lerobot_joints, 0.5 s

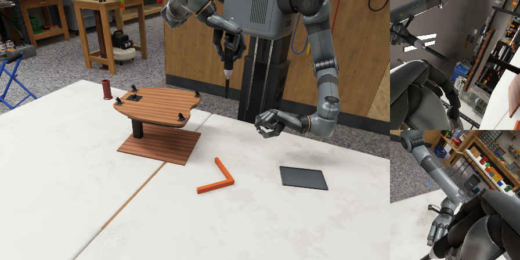R joints 69 11 -38 81 96 -92 -52, 484 160 1142, -5 11 -99, -60 79 12, 20, tips 11 28 123, 25 65 124, 6 64 124, -14 43 56. L joints -20 18 20 103 115 -68 -116, 453 287 900, 74 -43 -53, -14 67 -73, 0, tips 18 -40 107, 24 -51 109, 6 -44 67, -13 -42 59. Torso joints 741. Base. Camera 1197 638 1406, -64 -55 -54, -66 75 2
{"right_j1.pos": 69.1, "right_j2.pos": 11.5, "right_j3.pos": -38.0, "right_j4.pos": 80.9, "right_j5.pos": 96.2, "right_j6.pos": -92.1, "right_j7.pos": -52.1, "right_grip.pos": 20, "right_thumb_x.pos": 11.5, "right_thumb_y.pos": 28.5, "right_thumb_z.pos": 123.0, "right_index_x.pos": 25.2, "right_index_y.pos": 65.4, "right_index_z.pos": 123.6, "right_middle_x.pos": 5.6, "right_middle_y.pos": 63.8, "right_middle_z.pos": 124.1, "right_ring_x.pos": -13.6, "right_ring_y.pos": 42.8, "right_ring_z.pos": 56.2, "left_j1.pos": -20.1, "left_j2.pos": 18.5, "left_j3.pos": 19.9, "left_j4.pos": 102.8, "left_j5.pos": 115.2, "left_j6.pos": -67.8, "left_j7.pos": -115.9, "left_grip.pos": 0, "left_thumb_x.pos": 17.5, "left_thumb_y.pos": -39.6, "left_thumb_z.pos": 107.1, "left_index_x.pos": 24.3, "left_index_y.pos": -51.2, "left_index_z.pos": 108.8, "left_middle_x.pos": 5.6, "left_middle_y.pos": -43.8, "left_middle_z.pos": 66.5, "left_ring_x.pos": -13.4, "left_ring_y.pos": -41.6, "left_ring_z.pos": 59.3, "t1.pos": 740.9, "forward.pos": 0.0, "left.pos": 0.0, "turn_left.pos": 0.0}

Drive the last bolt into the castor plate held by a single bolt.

{"right_j1.pos": 69.1, "right_j2.pos": 11.5, "right_j3.pos": -38.0, "right_j4.pos": 81.0, "right_j5.pos": 96.3, "right_j6.pos": -92.1, "right_j7.pos": -52.0, "right_grip.pos": 5, "right_thumb_x.pos": 18.2, "right_thumb_y.pos": 64.4, "right_thumb_z.pos": 108.1, "right_index_x.pos": 24.2, "right_index_y.pos": 52.2, "right_index_z.pos": 119.9, "right_middle_x.pos": 5.6, "right_middle_y.pos": 46.3, "right_middle_z.pos": 115.6, "right_ring_x.pos": -13.4, "right_ring_y.pos": 42.8, "right_ring_z.pos": 56.1, "left_j1.pos": -12.9, "left_j2.pos": 18.4, "left_j3.pos": 18.6, "left_j4.pos": 99.7, "left_j5.pos": 121.7, "left_j6.pos": -82.4, "left_j7.pos": -125.7, "left_grip.pos": 0, "left_thumb_x.pos": 19.3, "left_thumb_y.pos": -41.9, "left_thumb_z.pos": 106.1, "left_index_x.pos": 24.3, "left_index_y.pos": -47.6, "left_index_z.pos": 106.7, "left_middle_x.pos": 5.6, "left_middle_y.pos": -43.8, "left_middle_z.pos": 66.4, "left_ring_x.pos": -13.3, "left_ring_y.pos": -41.7, "left_ring_z.pos": 59.2, "t1.pos": 741.0, "forward.pos": 0.0, "left.pos": 0.0, "turn_left.pos": 0.0}
